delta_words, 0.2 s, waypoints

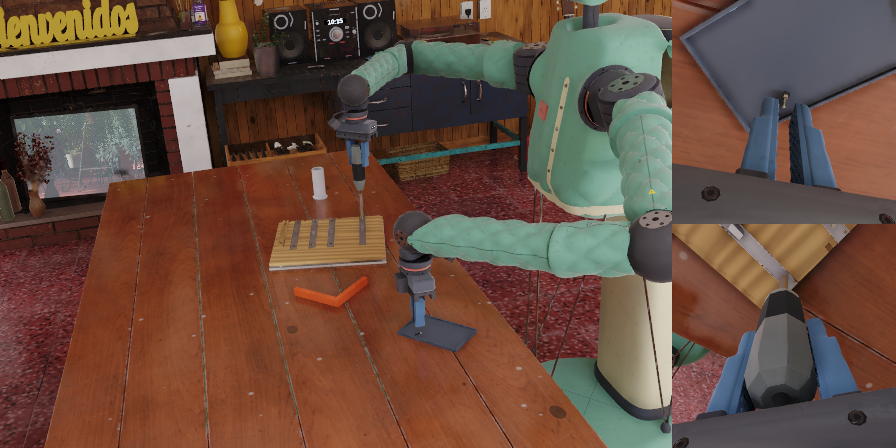R 9 700 2088, 0 100 -1, -83 0 56, 34. L 110 856 1448, 0 100 0, 22 0 -98, 10. Camera 1659, -3 39 92, 100 8 0

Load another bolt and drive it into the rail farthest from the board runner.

R up 1 close 34 L right 0
